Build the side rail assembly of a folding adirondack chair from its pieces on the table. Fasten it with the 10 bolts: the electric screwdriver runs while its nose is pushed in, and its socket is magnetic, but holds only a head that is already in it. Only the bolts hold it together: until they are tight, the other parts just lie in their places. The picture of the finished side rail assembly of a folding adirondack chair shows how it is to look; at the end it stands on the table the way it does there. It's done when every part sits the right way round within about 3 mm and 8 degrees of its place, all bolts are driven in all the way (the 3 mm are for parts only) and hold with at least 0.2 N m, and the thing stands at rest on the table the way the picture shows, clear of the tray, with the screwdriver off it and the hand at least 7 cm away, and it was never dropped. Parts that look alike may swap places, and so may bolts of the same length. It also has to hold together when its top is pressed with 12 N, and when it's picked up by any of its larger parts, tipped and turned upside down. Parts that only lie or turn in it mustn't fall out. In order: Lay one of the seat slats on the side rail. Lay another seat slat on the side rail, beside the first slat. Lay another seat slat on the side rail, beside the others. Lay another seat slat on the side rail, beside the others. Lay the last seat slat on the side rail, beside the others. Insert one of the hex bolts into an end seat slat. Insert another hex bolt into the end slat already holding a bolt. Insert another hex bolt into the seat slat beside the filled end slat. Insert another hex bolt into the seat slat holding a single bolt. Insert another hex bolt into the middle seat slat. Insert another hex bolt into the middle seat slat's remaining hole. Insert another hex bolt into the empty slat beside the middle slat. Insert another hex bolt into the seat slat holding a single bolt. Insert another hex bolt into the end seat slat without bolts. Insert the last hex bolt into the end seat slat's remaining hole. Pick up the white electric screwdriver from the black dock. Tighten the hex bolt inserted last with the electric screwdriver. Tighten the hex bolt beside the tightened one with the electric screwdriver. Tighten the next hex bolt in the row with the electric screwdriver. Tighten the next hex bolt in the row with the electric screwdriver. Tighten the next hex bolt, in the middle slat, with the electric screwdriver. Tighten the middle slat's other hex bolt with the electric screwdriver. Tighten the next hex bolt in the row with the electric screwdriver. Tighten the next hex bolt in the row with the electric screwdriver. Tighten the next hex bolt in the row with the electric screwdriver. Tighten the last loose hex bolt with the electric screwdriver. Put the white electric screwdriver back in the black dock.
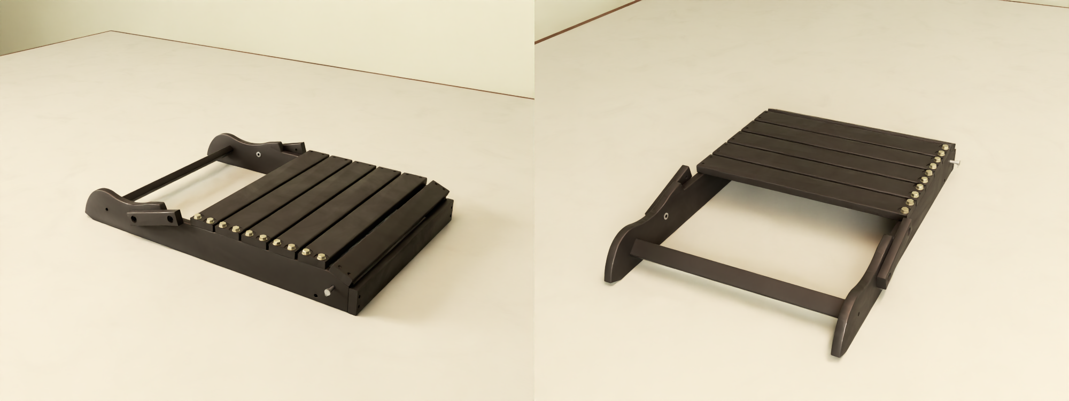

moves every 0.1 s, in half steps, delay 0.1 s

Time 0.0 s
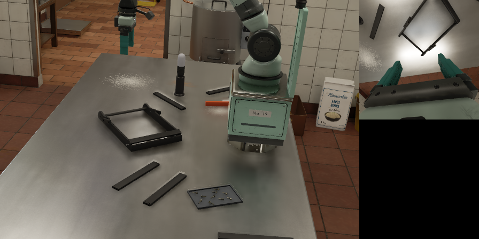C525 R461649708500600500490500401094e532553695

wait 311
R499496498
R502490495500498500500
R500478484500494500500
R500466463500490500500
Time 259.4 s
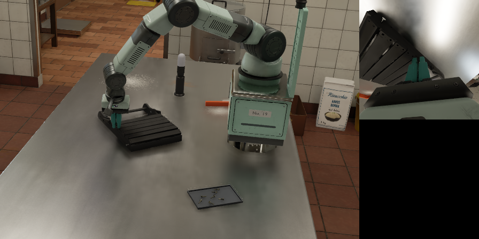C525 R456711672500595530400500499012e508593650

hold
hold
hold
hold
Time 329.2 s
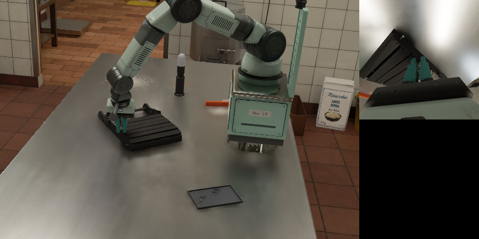C525 R462711662500595530400500500011e510590649

hold
hold
hold
hold
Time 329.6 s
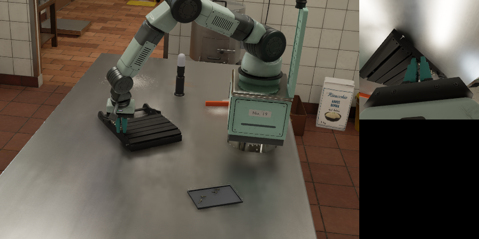C525 R462711662500595530400500500011e510590649

hold
hold
hold
hold
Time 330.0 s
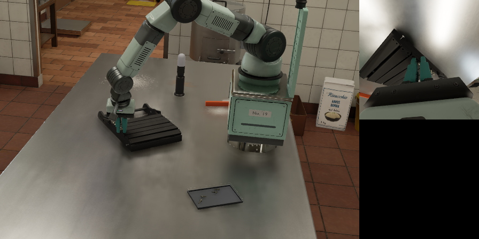C525 R462711662500595530400500500011e510590649

hold
hold
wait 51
R500498500
R500494500
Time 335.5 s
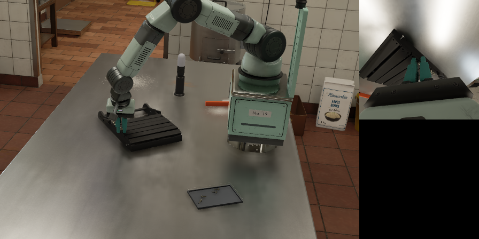C525 R462711662500595530400500500011e510590649

R501486497
R502474495499496498500
R506462485502488495500
R511448471504474491500
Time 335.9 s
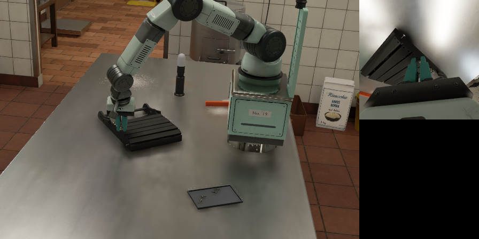C525 R462708662500595530400501499011e511588650

R518444451507456484509
R525452435510440476500
R534466426514428472500e523488476
R540476420515422471500
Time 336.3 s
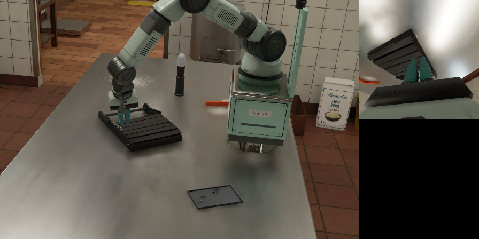C525 R466697651501593536408515464021e517581646

R545484417515420471500
R549486417516418468500
R551488423519420469500
R552490422519418469500
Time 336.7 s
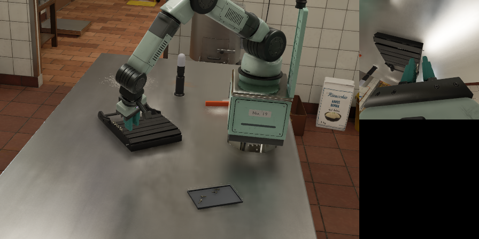C525 R474694636498589545441535427020e521581640

R554494426522420469500
R556496432522422469500
R562500435523422468500
R564504438526420469500
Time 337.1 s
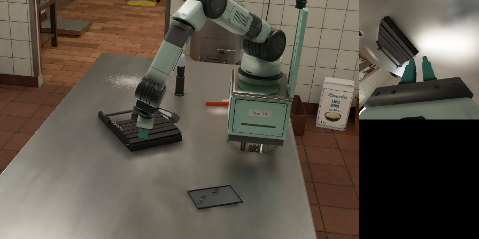C525 R487692619487583555507556417020e529583628

R563506441527422471500
R565506440530420472500
R567508444533422472500e537520460
R572510445533424472500
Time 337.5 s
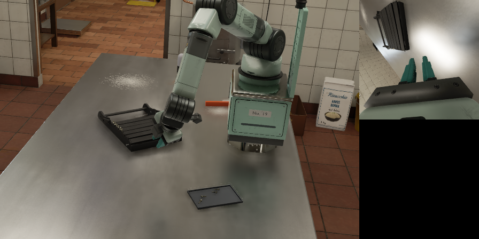C525 R498693607473576559555562444020e536586621

R578512447535422473500
R578518451536424475500
R577522454538424478500
R578522458539424480500
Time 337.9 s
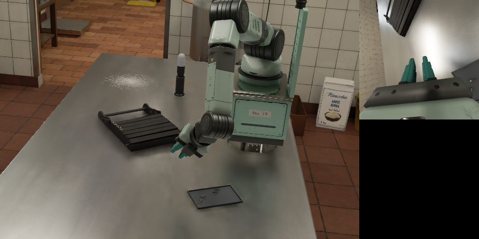C525 R514695596454569557583555500020e545591612

R581522461544422480500
R579522465546426483500
R582528465545426486500
R579538474544430489500
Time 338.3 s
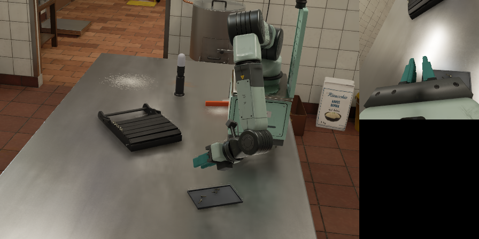C525 R530700587435561546573534559020e558597604

R575548478543434491500
R562550483537446497500
R544546489525464500500
R528538496514478501500
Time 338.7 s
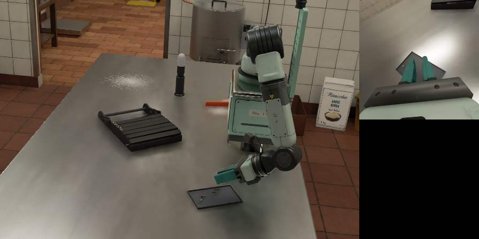C525 R546710582420553528536505593020e573609597

R512526500507490501500
hold
hold
hold
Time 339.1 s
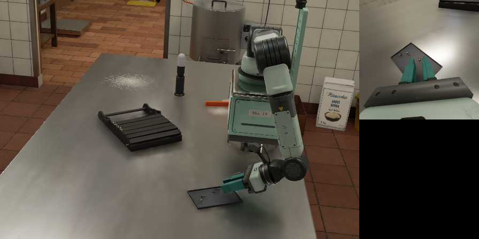C525 R549715582418551525529500596020e575612596

hold
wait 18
R498502501500498500495
R492504502
R484508504500500500500
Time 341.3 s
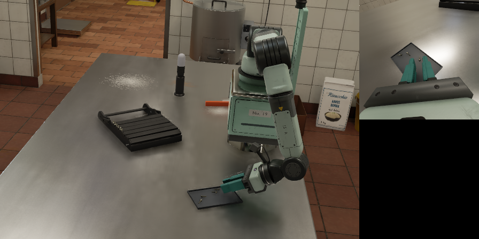C525 R549715582418551525529500596020e575612596

R477512508e479510500
R475514509500500500496
R479514507500500500500
R487512505
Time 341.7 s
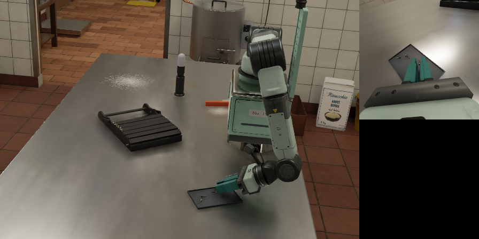C525 R544717583418551525529500596011e572613596

R491508500
R495504498
R495504498
hold
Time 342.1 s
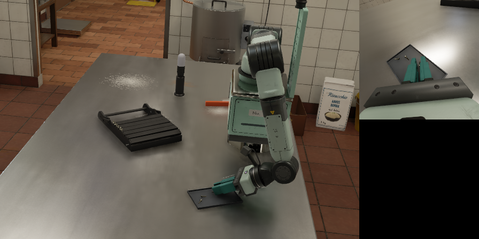C525 R542719583418551525529500596011e571615596

R500502500
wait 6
R500502500500500500497
R500502500500500500504
hold
